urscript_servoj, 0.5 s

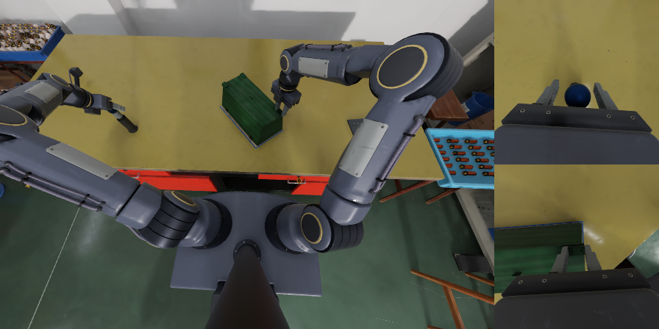R joints -8 42 9 84 -29 63 -99, 526 -116 909, 0 0 -100, -77 -64 0, 31. L joints 58 36 20 69 -7 44 -46, 507 610 903, 47 1 -88, 0 -100 -1, 68. Torso joints 480. Base. Camera 31 5 1469, 39 2 -92, 5 -100 0
servoj([-0.1421, 0.7382, 0.1541, 1.4677, -0.5006, 1.0936, -1.7335]) # right
rq_move(184) # right
servoj([1.0098, 0.6260, 0.3531, 1.1999, -0.1300, 0.7642, -0.8022]) # left
rq_move(98) # left
set_torso([0.480])
set_base([0.000, 0.000, 0.0000])

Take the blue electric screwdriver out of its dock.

servoj([-0.1424, 0.7403, 0.1536, 1.4671, -0.5011, 1.0931, -1.7328]) # right
rq_move(255) # right
servoj([1.0108, 0.6293, 0.3550, 1.2016, -0.1276, 0.7577, -0.8047]) # left
rq_move(238) # left
set_base([0.000, 0.000, -0.0007])
